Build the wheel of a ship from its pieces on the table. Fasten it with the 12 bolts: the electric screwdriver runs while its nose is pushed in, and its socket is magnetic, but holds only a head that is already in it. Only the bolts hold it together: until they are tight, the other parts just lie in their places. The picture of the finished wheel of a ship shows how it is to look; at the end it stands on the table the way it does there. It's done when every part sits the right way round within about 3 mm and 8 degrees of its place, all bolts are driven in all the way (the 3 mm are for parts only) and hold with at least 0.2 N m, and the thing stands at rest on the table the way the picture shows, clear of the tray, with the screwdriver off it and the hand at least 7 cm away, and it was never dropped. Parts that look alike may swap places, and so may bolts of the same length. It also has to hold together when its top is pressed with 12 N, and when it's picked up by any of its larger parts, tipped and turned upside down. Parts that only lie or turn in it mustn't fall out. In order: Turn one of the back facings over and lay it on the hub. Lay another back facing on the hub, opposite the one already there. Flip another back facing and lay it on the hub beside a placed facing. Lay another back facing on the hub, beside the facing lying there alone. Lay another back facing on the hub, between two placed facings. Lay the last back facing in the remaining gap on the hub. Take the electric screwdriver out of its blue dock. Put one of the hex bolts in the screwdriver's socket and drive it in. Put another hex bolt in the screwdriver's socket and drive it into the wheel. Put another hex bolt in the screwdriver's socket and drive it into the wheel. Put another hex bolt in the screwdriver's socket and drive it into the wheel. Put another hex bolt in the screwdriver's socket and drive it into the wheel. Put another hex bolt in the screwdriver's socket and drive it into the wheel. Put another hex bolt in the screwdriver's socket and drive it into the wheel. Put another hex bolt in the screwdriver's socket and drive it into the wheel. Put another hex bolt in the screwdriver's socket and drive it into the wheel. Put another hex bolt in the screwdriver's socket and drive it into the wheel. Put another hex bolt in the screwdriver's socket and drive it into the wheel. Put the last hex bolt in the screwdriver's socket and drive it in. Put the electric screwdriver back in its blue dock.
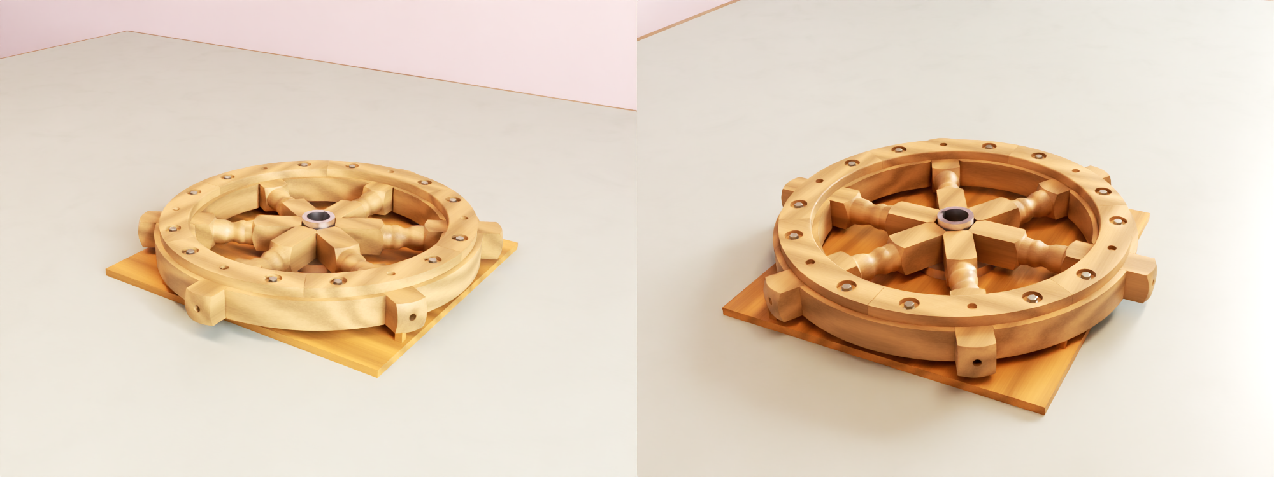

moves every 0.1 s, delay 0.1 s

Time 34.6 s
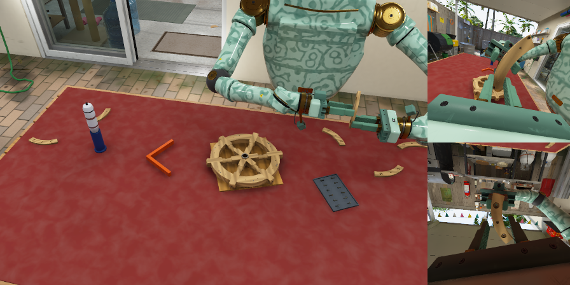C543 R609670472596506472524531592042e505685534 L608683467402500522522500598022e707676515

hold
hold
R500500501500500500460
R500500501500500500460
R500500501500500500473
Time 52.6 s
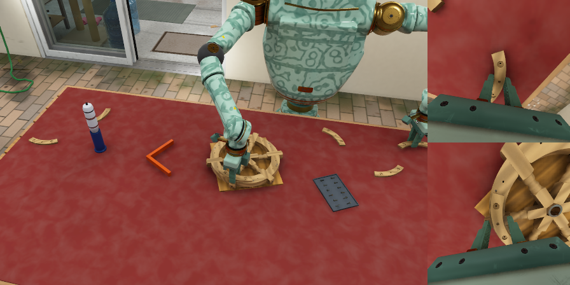C543 R521736459493600500538503593037e498654523 L698745508501600501492499600022e733638546

R500499501500500500470 L500471500
R500497501 L499475501
R500494500500500500520 L500481501
R500486499 L500488501
R500477496
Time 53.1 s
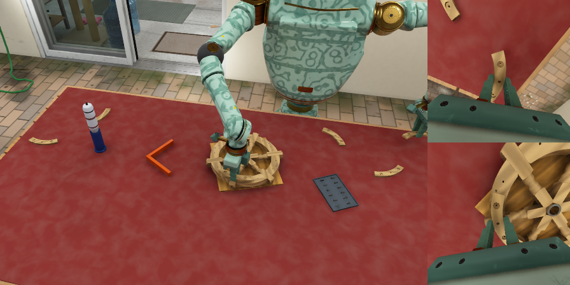C543 R521735459493600500538503593025e497653523 L698732508501600501492499600022e733630552

R499468492
R498459487
R497453484
R497450484
R496452485
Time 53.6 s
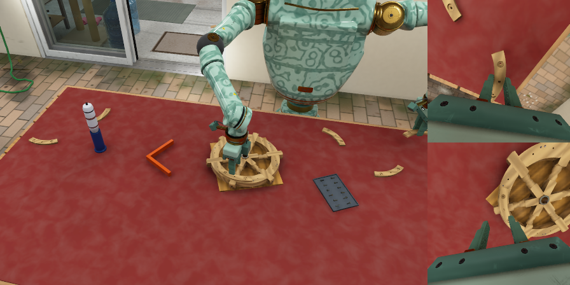C543 R520717453493600499537503593042e498643522 L698731508501600501492499600022e733629552

R497456487
R498466489
R498477492
R498488496
R499495499
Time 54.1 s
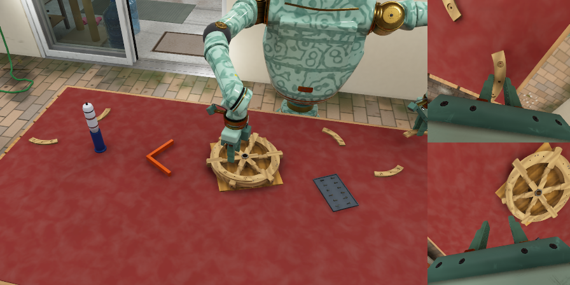C543 R518697447493600500538503593042e503633519 L698731508501600501492499600022e733629552

hold
hold
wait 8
B500498500
B500493500
B500486500
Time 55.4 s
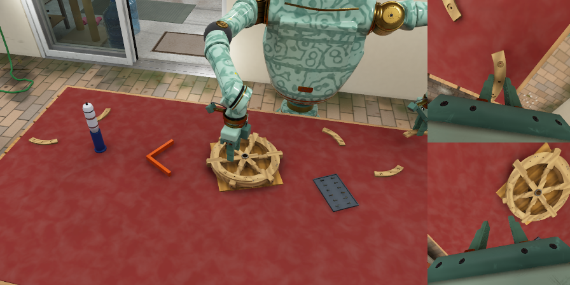C543 R518696446493600500538503593042e503633519 L698731508501600501492499600022e733629552

B500479500
B500472499
B500465499
B500458499
B500452500
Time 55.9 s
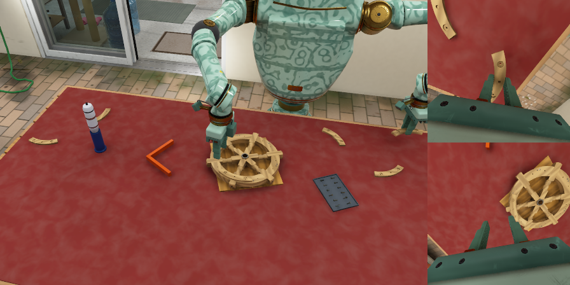C543 R506696449492600500538503593042e491633522 L686731511501600501492499600022e721629555

B500447500
B500443499
B499439499
B499436499
B500434499
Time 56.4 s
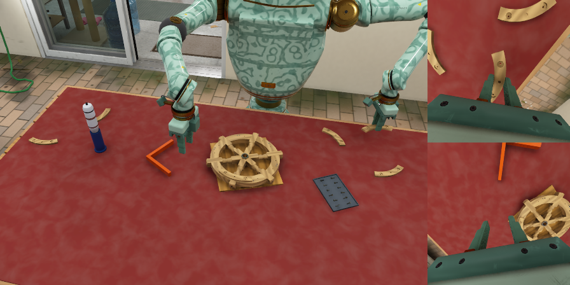C543 R477696456492600500538503592042e463633528 L658731517501600501493499600022e693629561

B500433499
B500432499
B500432499
L500499501 B500434499
B500437499
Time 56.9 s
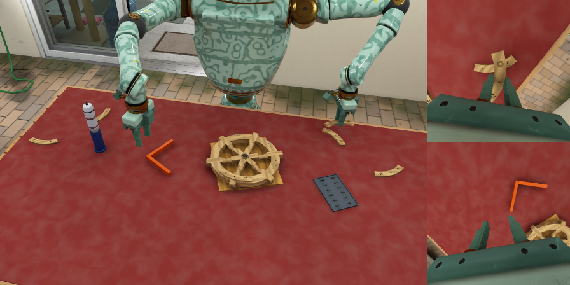C543 R442696464493600500538503592042e428633536 L623731524501600501493499600022e658629568

B500440499
B500443499
B499448499
B499453499
B500459499
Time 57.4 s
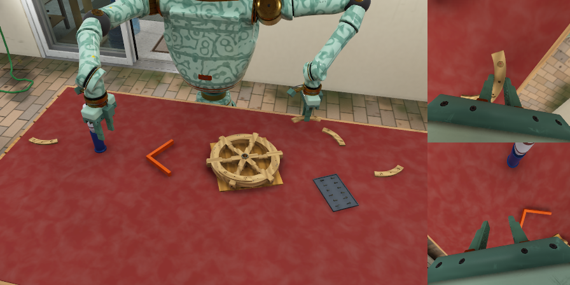C543 R411696471493600500539503592042e398633544 L592731531501600501493499600022e628629575

B500466500
B500473500
B500480500
B500487500
hold
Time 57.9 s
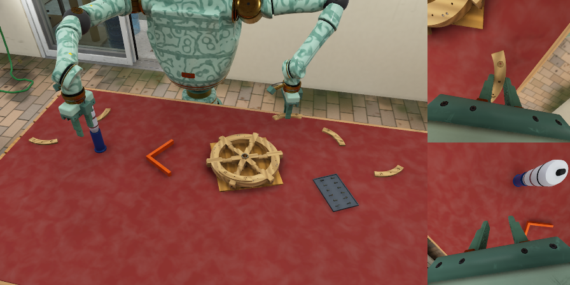C543 R394696475493600500539503592042e381633547 L575731535501600501494499600022e611629578

hold
hold
hold
hold
hold
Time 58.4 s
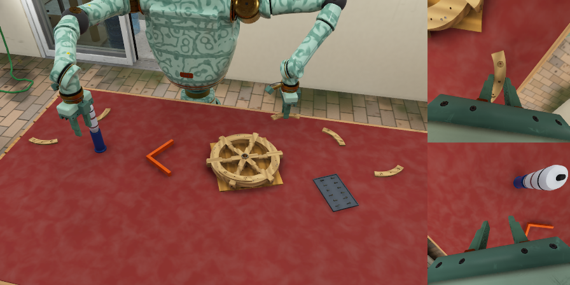C543 R393696475493600500539503592042e380633548 L574731535501600501494499600022e610629579

hold
hold
hold
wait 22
R500499501
R499495503500499500500 L496497497500501500500
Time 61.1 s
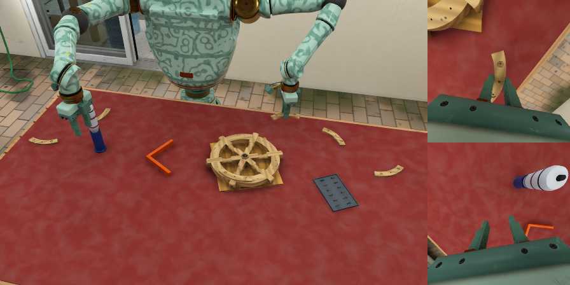C543 R393696475493600500539503592042e380633548 L574731535501600501494499600022e610629579

R498489507500497500500 L490495493500503500500
R496480513500495500500 L482493488500507500500
R494472518500493500500 L475493483500510500500
R493464523500491500500 L468493476500512500500
R493460527500489500500 L463495471500513500500
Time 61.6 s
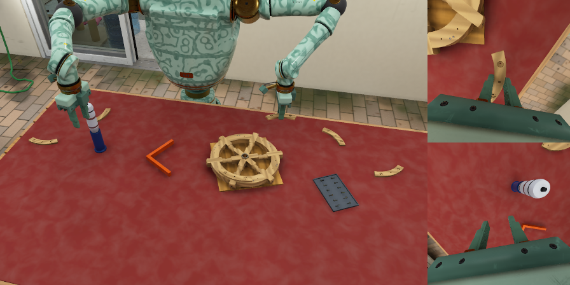C543 R392688480492600499532504595042e374627552 L567728530501600501503499600022e610634574

R493460530501489500500 L461500469500514500500
R492464533501489499500 L461505469499514500500
R490473537501489499500 L465510473499513500500
R489481541501488500500 L471512478499511500500
R488490546501488500500 L479511486499508500500
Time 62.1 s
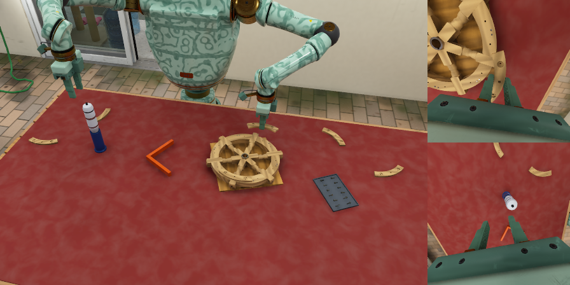C543 R388669497493600497513504599042e361615566 L547730514501600501527499596022e603654557

R487496549501489500500 L487508491499506500500
R487501550501489500500 L494504496
R488504548501489500500
R489511543501488500500
R490519536501488500500
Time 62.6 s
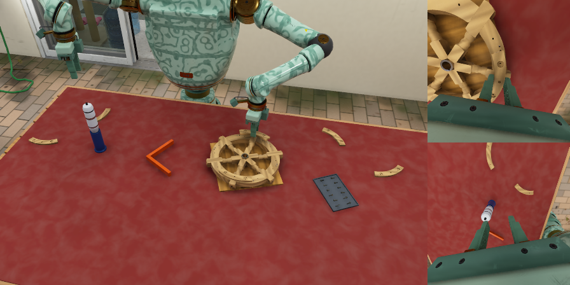C543 R382668522493600495492504600042e347615587 L540733510501600500536499593022e598660552

R492530527501489500500
R493539521501489500500
R495544518501489500500
R496547517501489500500
R497548516500489500500
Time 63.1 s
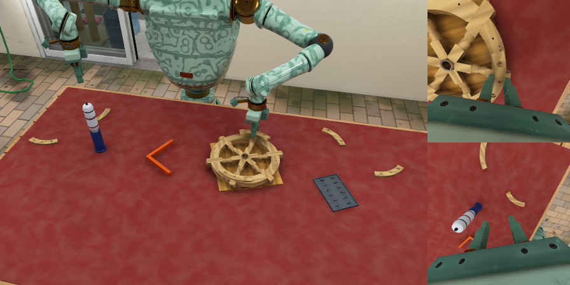C543 R378685536494600495471503596042e340625600 L540733510501600500536499593022e598660552

R496549515500488499500
R496549514500488499500
R496549514500489500500
R497548514499489500500
R497547513499489500500
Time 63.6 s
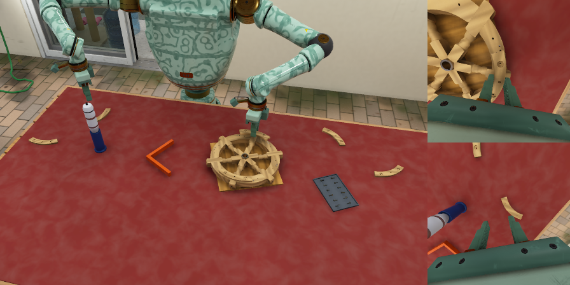C543 R376711545496600494452503587042e338635603 L540733510501600500536499593022e598660552

R497544512499490500500
R497539510500491500500
R497528508500494500500
R498517506499496500500
R499507504
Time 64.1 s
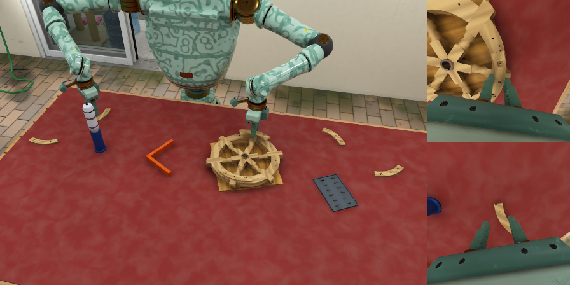C543 R374733551497600494437503578042e339642602 L540733510501600500536499593022e598660552

R500502502500499500500
hold
hold
hold
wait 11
R499502499 L499501500
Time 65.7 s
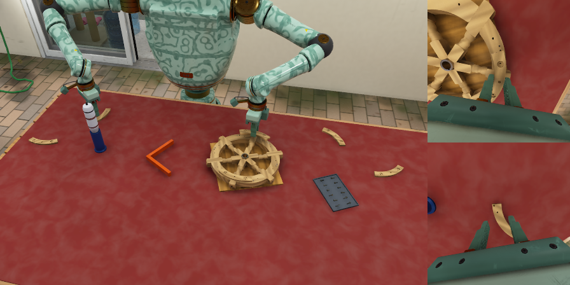C543 R374735552497600493436503577042e339643603 L540733510501600500536499593022e598660552

R498505499 L499504500501501501500
R497509498 L499506499
R497513497 L499507499
R497515497499501500500 L499506499
R498515499 L499505500
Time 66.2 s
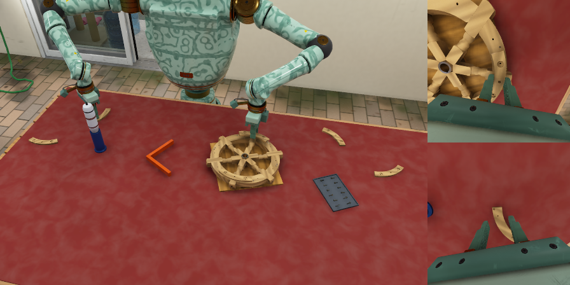C543 R373739551497600493436503577042e339644601 L540736509500600501537499593022e597661551

R499511499 L500503501
R500508499 L500502501
R500506500 L500502500
R500504501500500500460 L500503500
R500501501500500500460 L500503501
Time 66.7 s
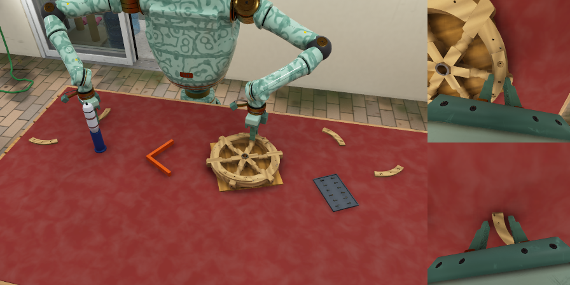C543 R372745550497600493437504577042e340647598 L539738509500600501537499593022e597662551

R500500500500500500476
L500503501
hold
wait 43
R501499500 L500502501
R501496500 L500501501
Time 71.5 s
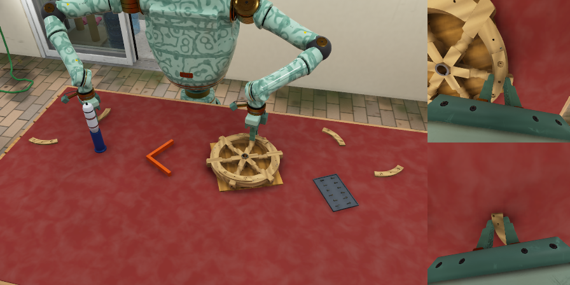C543 R372745550497600493437504577022e340647598 L539738509500600500537499593022e597662551

R504492500500501500500 L500500501501501500515
R510488498500504500500 L500500501501501500508
R519484495501509499500 L501499501500500500500
R529480492502513498500
R537478490502515497500 L501498500500500501470
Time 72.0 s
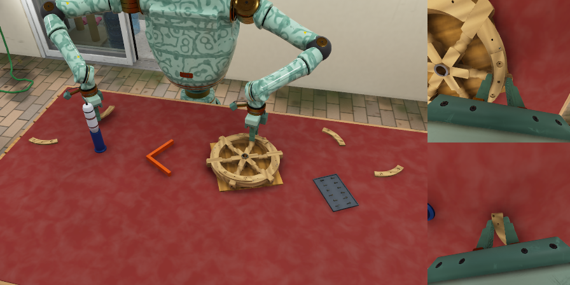C543 R378739548498600494444504583022e340646597 L539738510501600501537499593030e597662551

R542478488502517496500 L500495500
R545478487502518494500 L500489500500500502520
R547478485503517493500 L498481500501500506500
R548476485503516491500 L496471500503500512500
R548475485503515489500e510498479 L493461501504501519500
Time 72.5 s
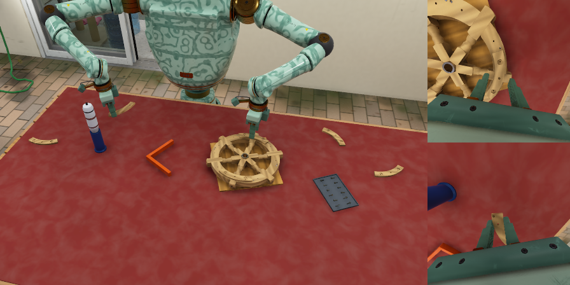C543 R401727540505600498472503596022e344645586 L539732509494600502537500593042e599660552

R548474485502514486500 L489454502505502526500
R549474484502514485500 L482450502506502531500
R549475484501513483500 L474449501506502534500
R549476485500511481500 L466450500505502536500
R549476485500510479500 L460453499504502537500
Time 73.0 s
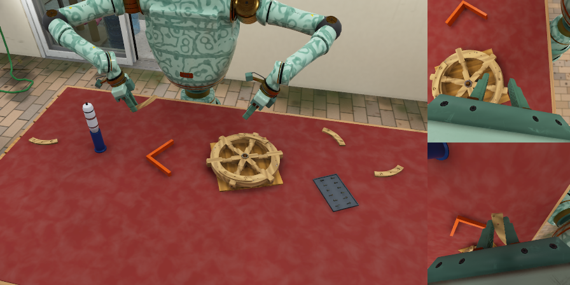C543 R427713531530595497498503600022e349646576 L529707510447584512538511592042e605648560

R550476484499510478500 L456456497504502537500
R551476484498509476500 L453458496504502537500
R551475484497508474500 L452457495504502537500e490522485
R550473484496507472500e510525496 L456459496503502535500
R550471484495506471500 L461463498502502531500
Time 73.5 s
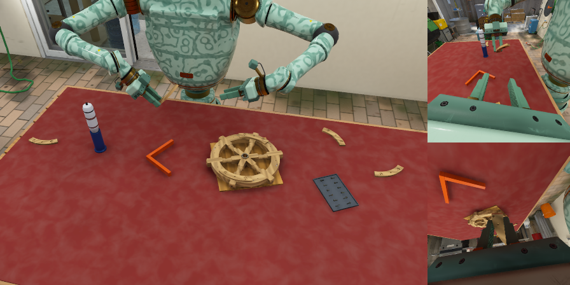C543 R455698522569571487517502599022e355658571 L502682508406528520528527592042e601656555

R549470483494505469500 L470470499501501525500
R549470484494504468500 L480479499501501518500
R545471485493504468500 L489487499501500511500
R540474487493503471500
R531479489494503476500
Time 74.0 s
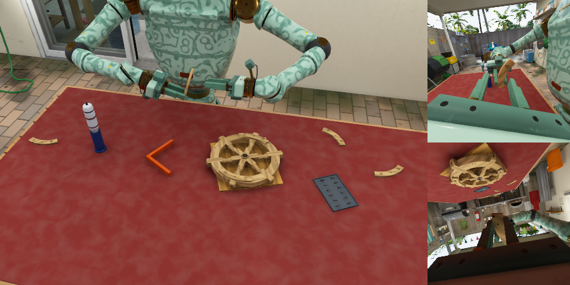C543 R476684515593529478523500597022e365675569 L492672508402501522521533592042e597664552

R520486492496502483500
R511493495497502489500
hold
R501500500
hold
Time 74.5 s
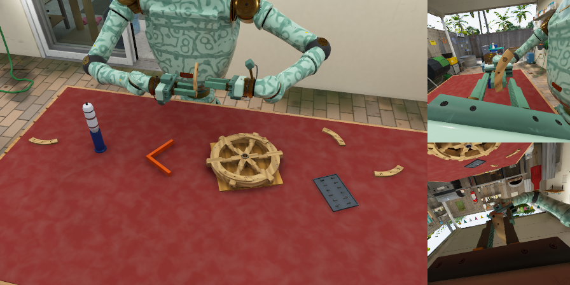C543 R484679512597506475525500597022e377690572 L492672508402501521520533592042e597664552

hold
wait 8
L498499501
L495500502
L490500503
L485500504499500500500
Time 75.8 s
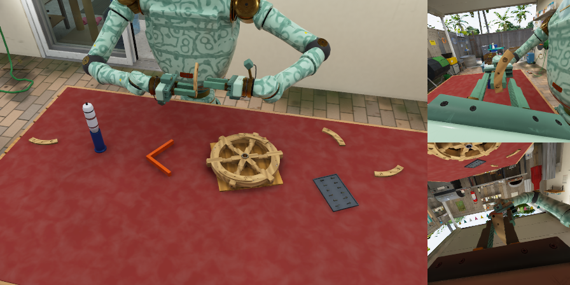C543 R484679512597506475525500597022e377690572 L491672508402501522521533592042e597665552

L482499505
L483499505
L487499503500500499500
L492500502
L496500501
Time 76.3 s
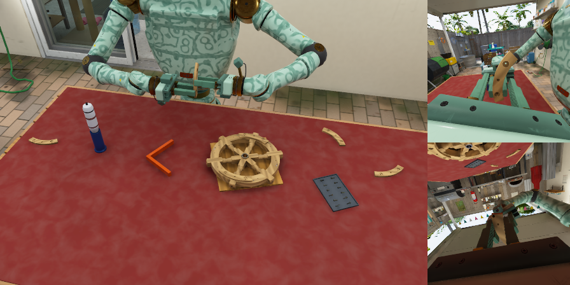C543 R484679512597506475525500597022e377690572 L483672510402501522521533592042e593668549

hold
hold
L500500501500500500460
L500500501500500500460
L500499501500500500473
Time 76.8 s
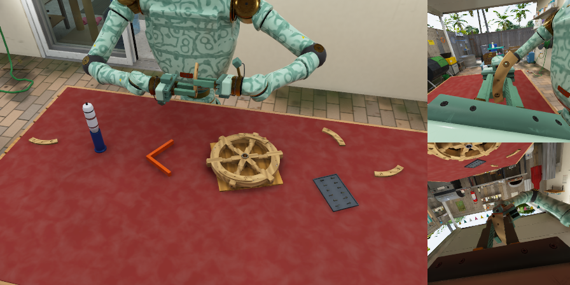C543 R484679512597506475525500597022e377690572 L482673510402501522521533592022e593668549

hold
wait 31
R500500500500500500520
hold
hold
R500499501
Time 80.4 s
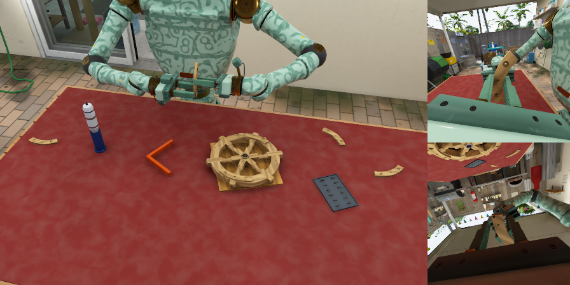C543 R484679512597506475525500597042e377690572 L482672510402501522521533592022e593668549

L500500500
hold
R499499500
R495499501
R490499502
R485499503 L502500500
R483499503 L505503499499501498500
